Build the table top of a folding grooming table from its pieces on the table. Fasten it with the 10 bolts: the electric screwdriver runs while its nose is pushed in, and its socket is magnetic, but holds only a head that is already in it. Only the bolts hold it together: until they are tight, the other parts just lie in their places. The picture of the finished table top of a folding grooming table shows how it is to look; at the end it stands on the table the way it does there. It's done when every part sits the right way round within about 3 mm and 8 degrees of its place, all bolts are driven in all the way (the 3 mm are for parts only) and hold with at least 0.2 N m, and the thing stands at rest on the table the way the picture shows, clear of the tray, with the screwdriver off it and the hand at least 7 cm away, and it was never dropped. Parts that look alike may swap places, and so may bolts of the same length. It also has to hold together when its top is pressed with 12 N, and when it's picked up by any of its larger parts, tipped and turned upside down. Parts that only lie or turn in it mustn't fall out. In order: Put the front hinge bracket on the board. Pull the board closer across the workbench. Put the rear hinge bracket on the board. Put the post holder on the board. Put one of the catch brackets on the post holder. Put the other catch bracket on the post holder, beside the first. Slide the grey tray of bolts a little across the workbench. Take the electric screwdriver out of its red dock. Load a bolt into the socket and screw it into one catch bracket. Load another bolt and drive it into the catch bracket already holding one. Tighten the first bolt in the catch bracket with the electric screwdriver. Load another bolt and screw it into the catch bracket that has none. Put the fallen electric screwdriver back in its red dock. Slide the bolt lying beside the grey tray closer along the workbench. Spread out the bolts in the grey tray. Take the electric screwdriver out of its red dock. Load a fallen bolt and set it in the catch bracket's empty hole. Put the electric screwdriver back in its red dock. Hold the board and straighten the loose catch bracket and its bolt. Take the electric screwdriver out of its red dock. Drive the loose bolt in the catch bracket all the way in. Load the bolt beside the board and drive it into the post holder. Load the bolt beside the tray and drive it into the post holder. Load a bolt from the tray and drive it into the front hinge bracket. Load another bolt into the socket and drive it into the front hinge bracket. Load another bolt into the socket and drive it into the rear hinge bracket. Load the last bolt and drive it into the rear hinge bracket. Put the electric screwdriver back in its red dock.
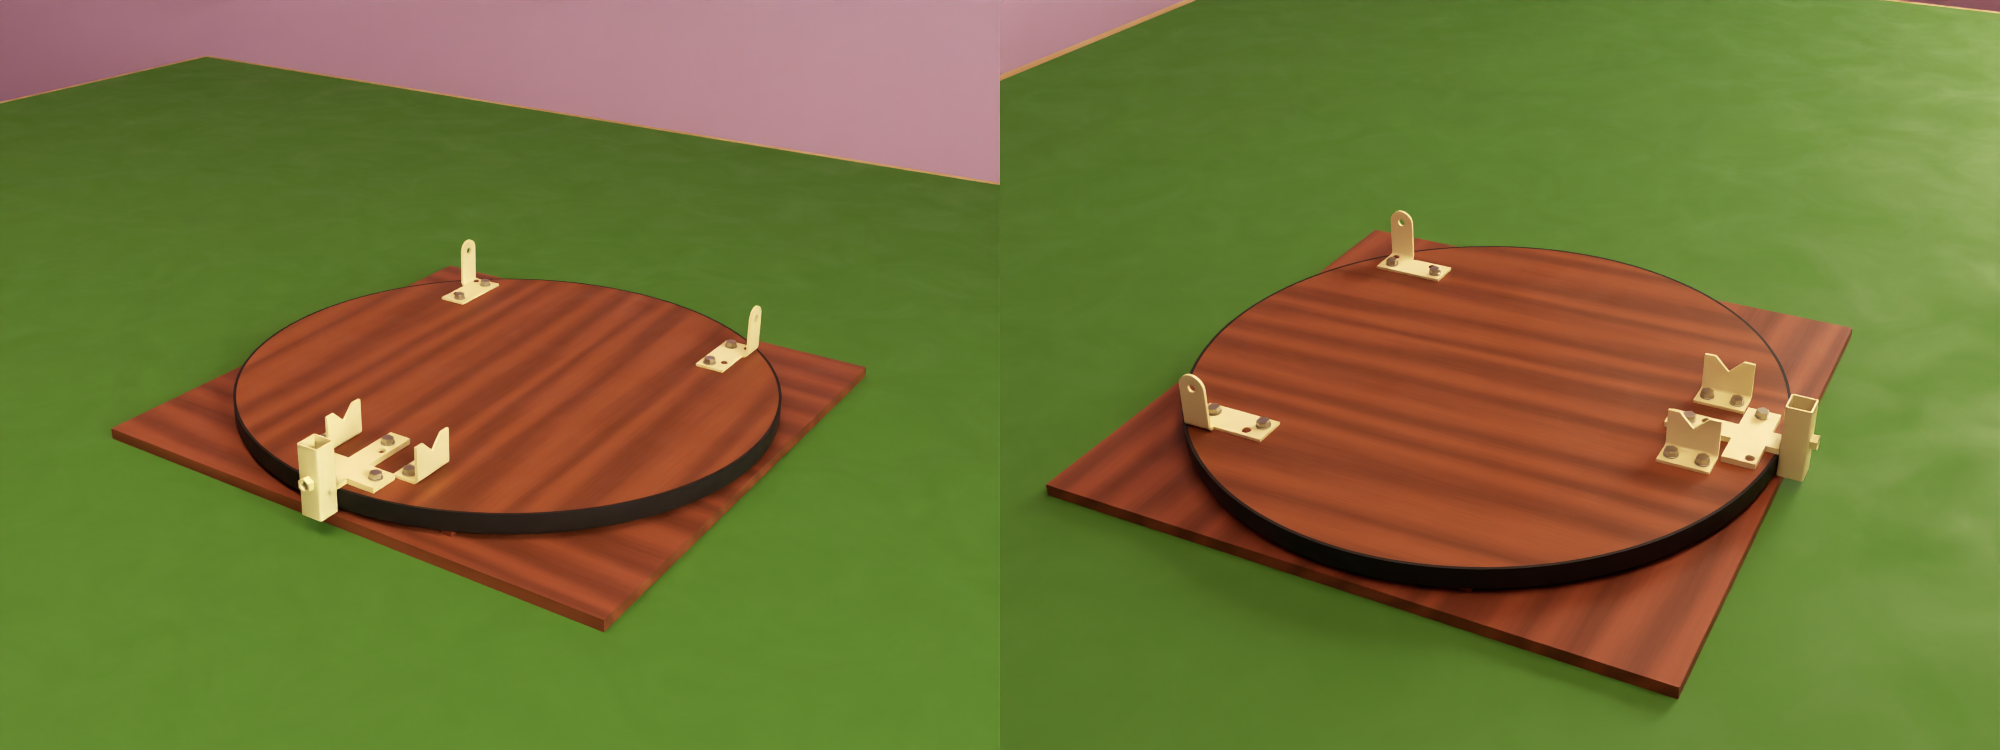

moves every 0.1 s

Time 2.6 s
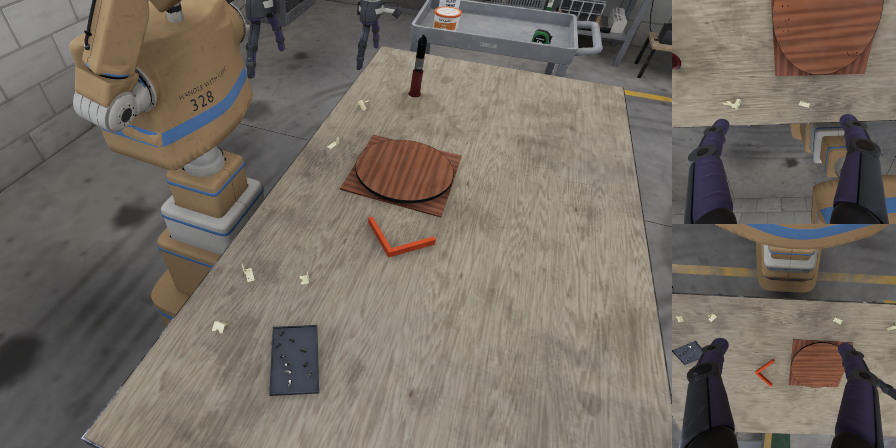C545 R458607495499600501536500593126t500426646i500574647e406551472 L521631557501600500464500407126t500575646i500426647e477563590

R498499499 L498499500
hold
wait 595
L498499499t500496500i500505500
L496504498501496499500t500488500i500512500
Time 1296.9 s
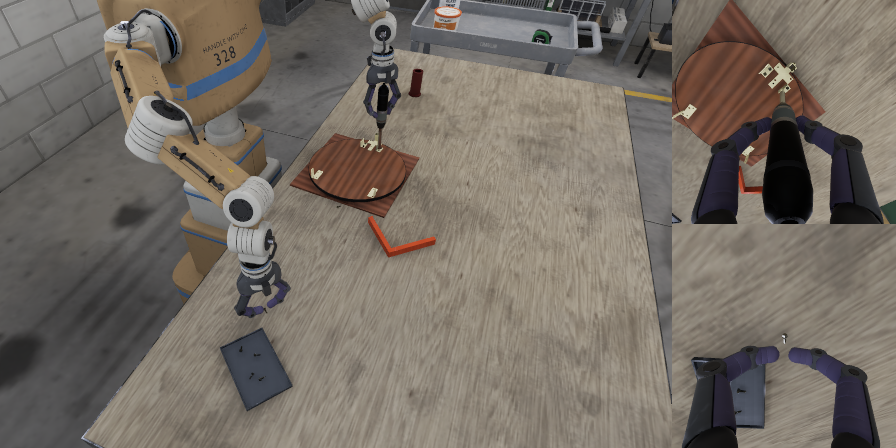C545 R460699386500600502584499554009t500487630i500512630e420602415 L531664533506600498591496540023t500520646i500480646e502572582

hold
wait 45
L499497501
L499498501
L499500502
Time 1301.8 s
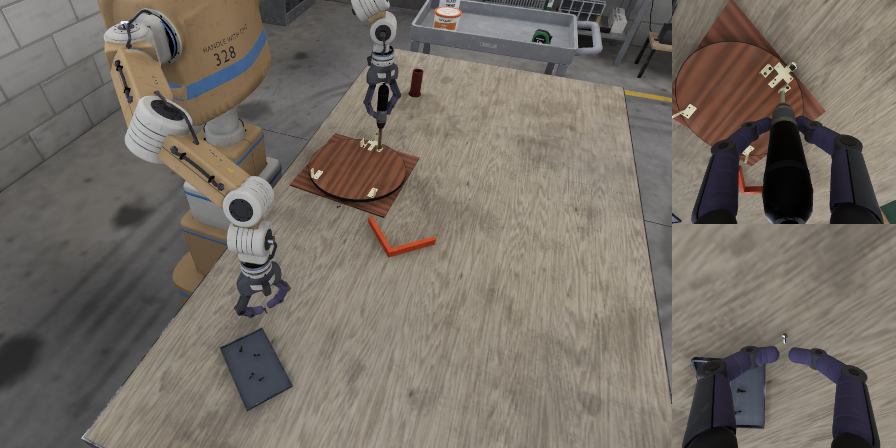C545 R460699386500600502584499554009t500487630i500512630e420602415 L531664533506600498591496540023t500520646i500480646e502572581

L499501502
L499501502
L499501502
L499501502
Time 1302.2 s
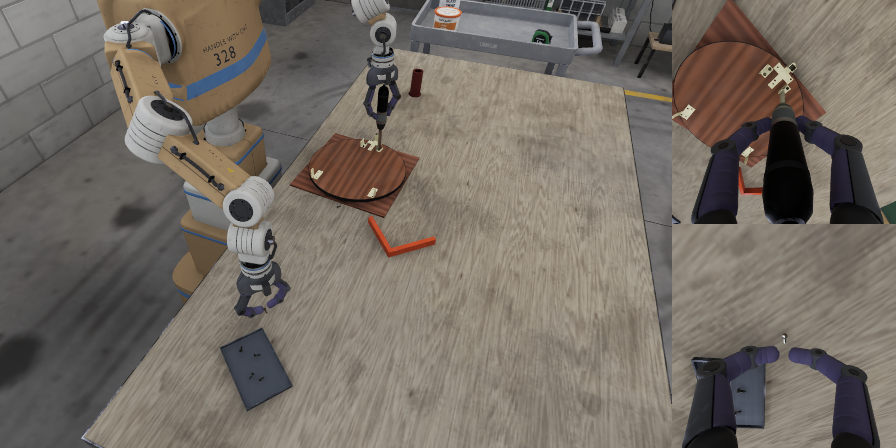C545 R460699386500600502584499554009t500487630i500512630e420602415 L531665533506600498591496540023t500520646i500480646e502573581

L499502502
L499503502
hold
hold
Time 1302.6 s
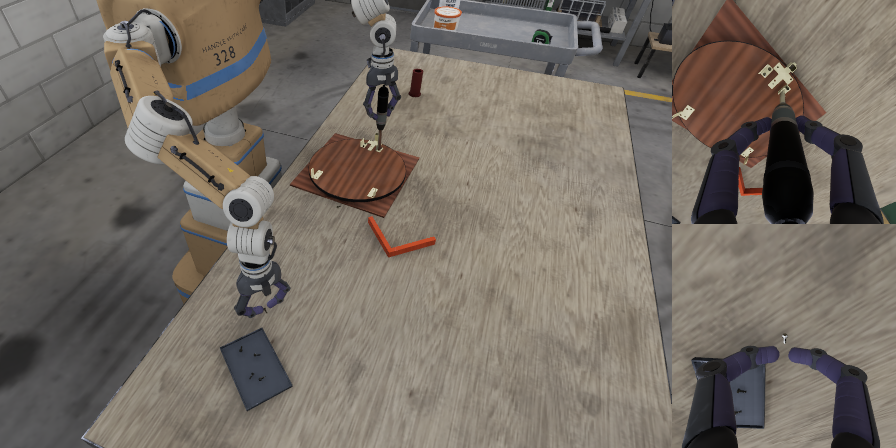C545 R460699386500600502584499554009t500487630i500512630e420602415 L531665533506600498591496540023t500520646i500480646e502573581

hold
hold
hold
hold
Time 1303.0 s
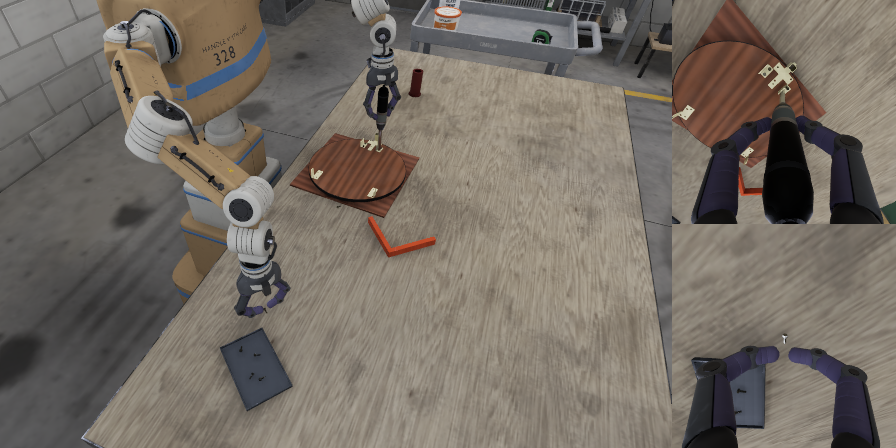C545 R460699386500600502584499554009t500487630i500512630e420602415 L531665533506600498591496540023t500520646i500480646e502573581

hold
L499502501
hold
hold
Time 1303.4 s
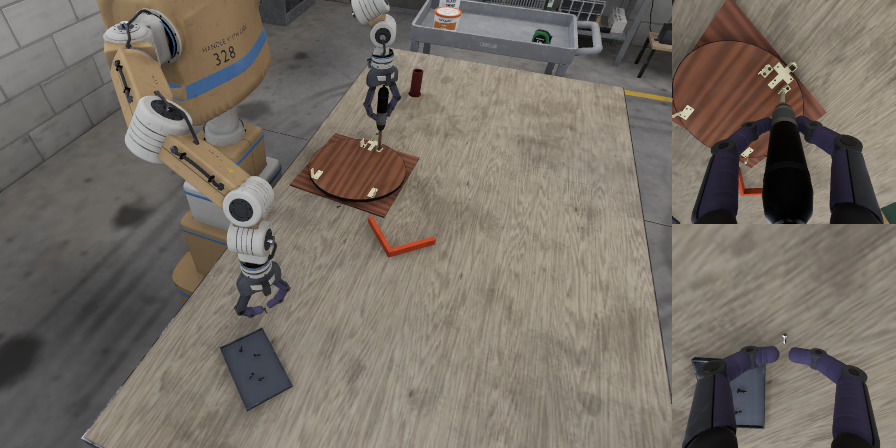C545 R460699386500600502584499554009t500487630i500512630e420602415 L531665533506600498591496540023t500520646i500480646e502573581

hold
hold
hold
hold
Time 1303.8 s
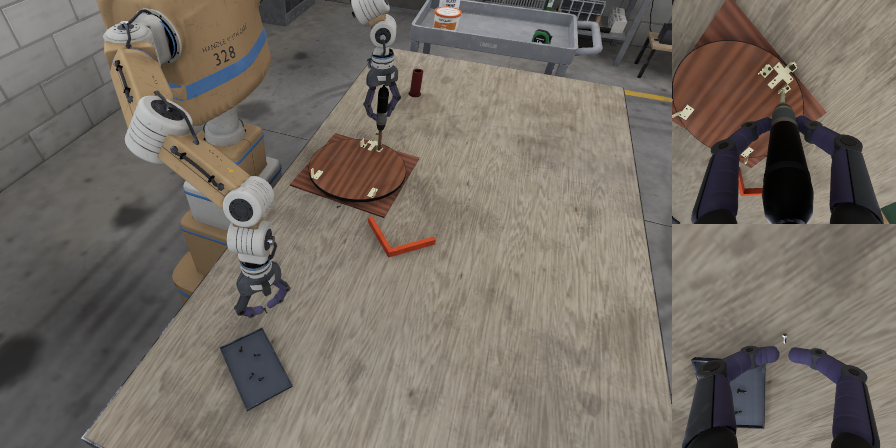C545 R460699386500600502584499554009t500487630i500512630e420602415 L531665533506600498591496540023t500520646i500480646e502573581

hold
hold
hold
hold
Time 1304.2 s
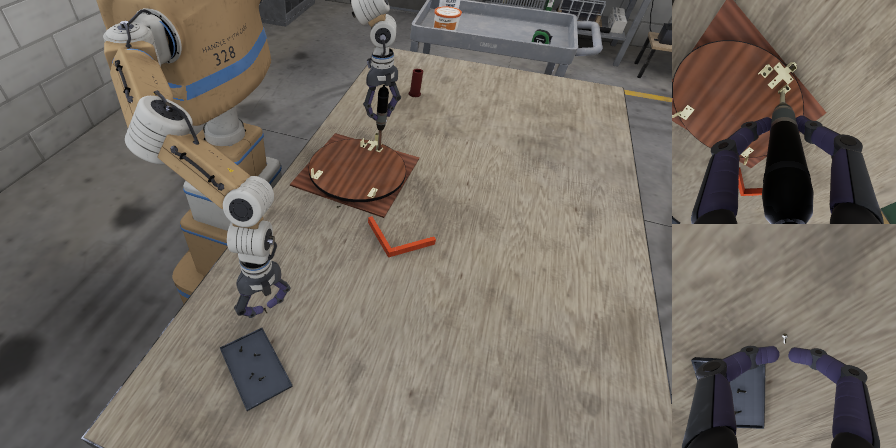C545 R460699386500600502584499554009t500487630i500512630e420602415 L531665533506600498591496540023t500520646i500480646e502573581

hold
hold
hold
hold
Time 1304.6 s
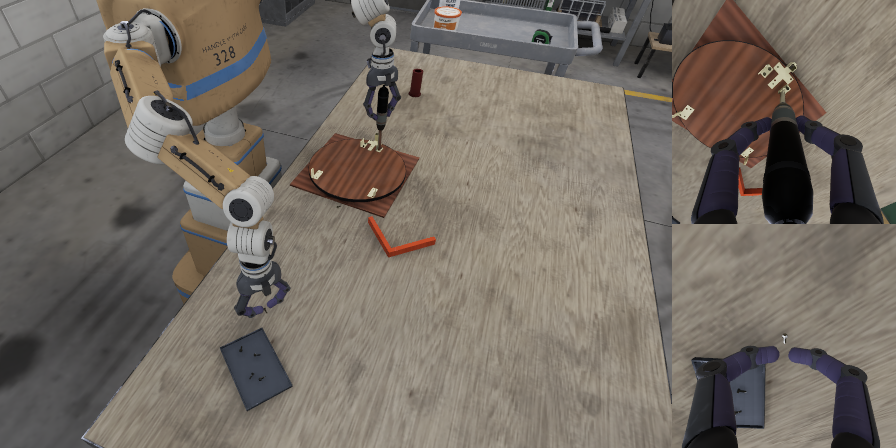C545 R460699386500600502584499554009t500487630i500512630e420602415 L531665533506600498591496540023t500520646i500480646e502573581

hold
hold
hold
hold
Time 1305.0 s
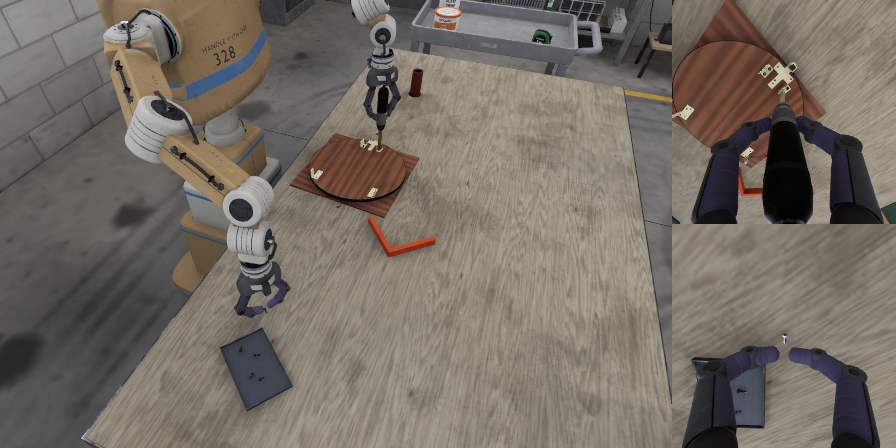C545 R460699386500600502584499554009t500487630i500512630e420602415 L531665533506600498591496540023t500520646i500480646e502573581

hold
hold
hold
hold
